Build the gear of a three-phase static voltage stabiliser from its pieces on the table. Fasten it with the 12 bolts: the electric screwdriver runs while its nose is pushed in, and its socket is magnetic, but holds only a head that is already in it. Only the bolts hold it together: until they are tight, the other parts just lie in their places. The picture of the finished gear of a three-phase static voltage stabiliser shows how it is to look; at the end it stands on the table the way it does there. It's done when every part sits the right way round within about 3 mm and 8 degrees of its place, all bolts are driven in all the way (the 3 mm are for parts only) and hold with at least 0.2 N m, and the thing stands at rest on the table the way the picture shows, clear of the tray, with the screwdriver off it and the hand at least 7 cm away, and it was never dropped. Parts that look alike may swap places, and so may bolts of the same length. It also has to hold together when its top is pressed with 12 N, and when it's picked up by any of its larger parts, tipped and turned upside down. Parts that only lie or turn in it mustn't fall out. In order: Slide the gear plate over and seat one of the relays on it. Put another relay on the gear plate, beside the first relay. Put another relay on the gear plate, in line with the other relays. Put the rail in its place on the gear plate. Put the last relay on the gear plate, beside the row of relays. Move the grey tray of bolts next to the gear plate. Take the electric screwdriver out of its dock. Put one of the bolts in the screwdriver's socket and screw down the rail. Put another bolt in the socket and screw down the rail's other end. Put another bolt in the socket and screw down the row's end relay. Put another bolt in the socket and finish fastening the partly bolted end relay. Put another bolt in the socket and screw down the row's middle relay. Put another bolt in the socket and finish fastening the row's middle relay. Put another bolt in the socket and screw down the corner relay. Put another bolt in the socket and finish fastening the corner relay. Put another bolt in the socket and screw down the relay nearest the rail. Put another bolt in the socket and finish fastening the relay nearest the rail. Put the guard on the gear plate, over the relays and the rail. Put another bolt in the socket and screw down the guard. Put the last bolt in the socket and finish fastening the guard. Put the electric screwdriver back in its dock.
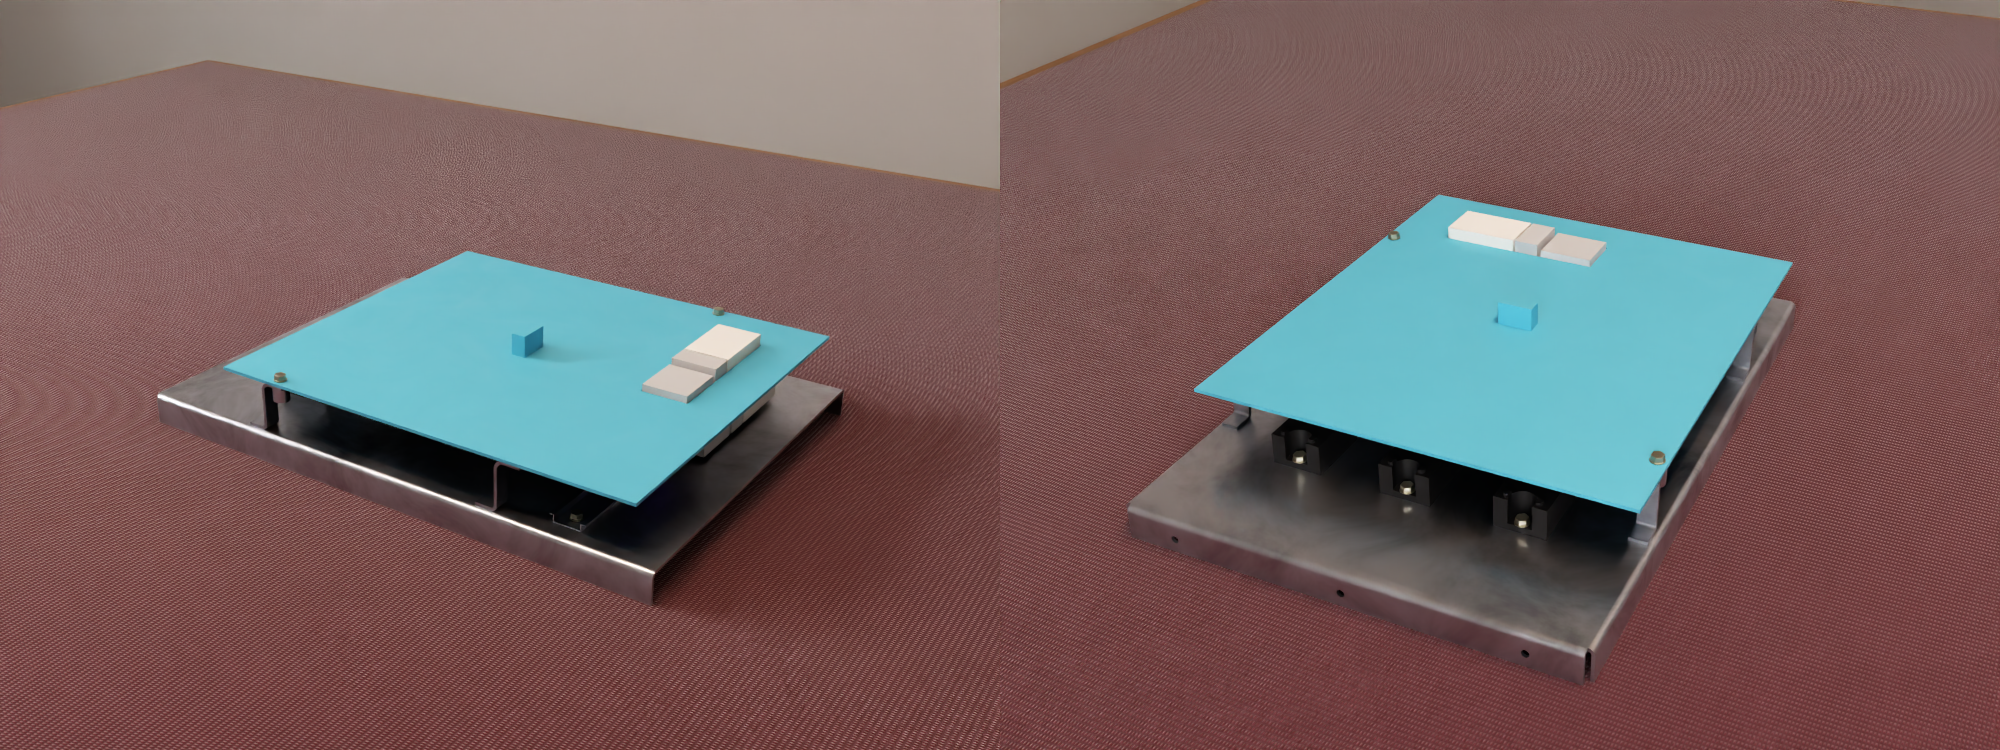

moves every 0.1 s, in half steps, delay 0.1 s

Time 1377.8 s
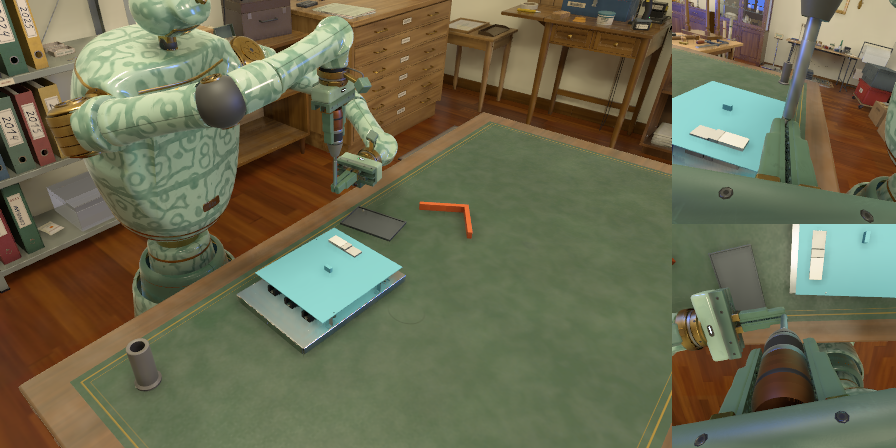C534 R501625517501600499449500414038e451583466 L501658516443515419418500558002e502632624

R500500500500548500500 L502498502508500495500
R498502500500572500500 L500498502
R496500500500580500500
R496498500500580500500e504518502
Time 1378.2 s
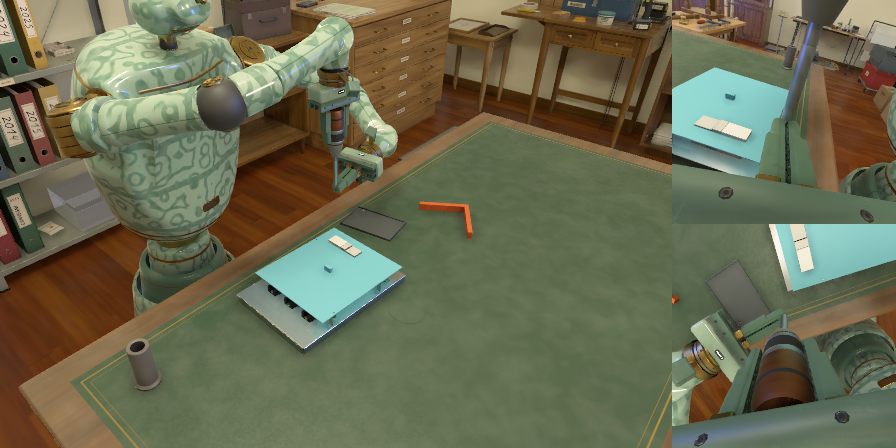C534 R501626517501600500415501447038e452585466 L502658517443519420418500558001e503630624

R496498500500578502500
R496498500500576502500
R496500500498576502500
R496498500498558502500
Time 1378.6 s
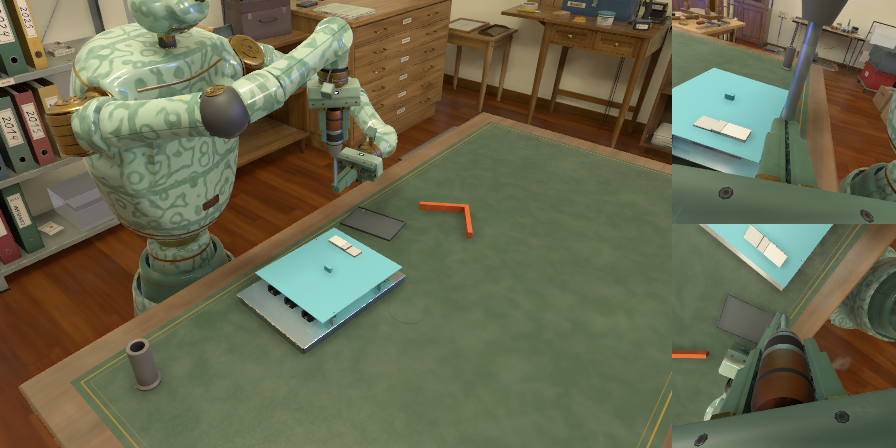C534 R501626517501600499400501504038e452588466 L501658517443519420418500558002e503630624

R496498500500528502500
hold
hold
hold
hold
